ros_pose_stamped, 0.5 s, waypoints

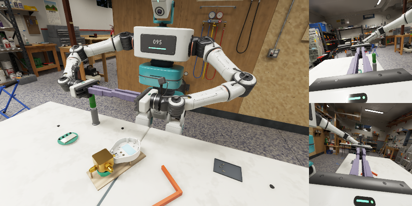R 463 -85 289, 0 100 0, 100 0 0, 10. L 464 -61 296, 0 -100 1, -100 0 1, 14. Base. Camera 933 280 540, -84 -30 -45, -36 93 4
right_pose: {position: {x: 0.4629, y: -0.0854, z: 0.2891}, orientation: {x: -0.500, y: -0.497, z: -0.501, w: 0.501}}
right_gripper: {position: 0.0104}
left_pose: {position: {x: 0.4636, y: -0.0612, z: 0.2962}, orientation: {x: 0.500, y: -0.495, z: 0.500, w: 0.505}}
left_gripper: {position: 0.0145}
base: {forward: 0.0000, left: 0.0000, turn_left: 0.000}

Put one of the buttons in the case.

right_pose: {position: {x: 0.4629, y: -0.0847, z: 0.2891}, orientation: {x: -0.499, y: -0.496, z: -0.502, w: 0.503}}
right_gripper: {position: 0.0224}
left_pose: {position: {x: 0.4632, y: -0.0618, z: 0.2963}, orientation: {x: 0.500, y: -0.494, z: 0.501, w: 0.505}}
left_gripper: {position: 0.0118}
